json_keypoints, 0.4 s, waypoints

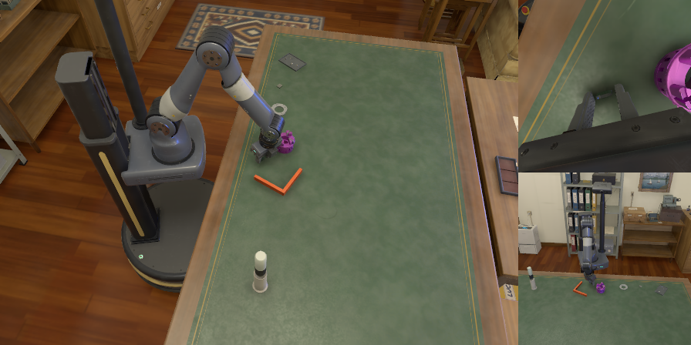R 395 -57 18, -12 19 -97, 86 52 0, 34. Base. Camera 256 -999 1205, 8 59 -80, 99 -13 0
{"arm": {"points": [409.0, -80.8, 135.1, 371.8, -71.4, 18.2, 418.0, -43.4, 18.3]}, "base": [0.0, 0.0, 0.000]}

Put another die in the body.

{"arm": {"points": [393.9, -56.1, 138.4, 370.5, -69.4, 18.4, 416.8, -41.5, 18.4]}}
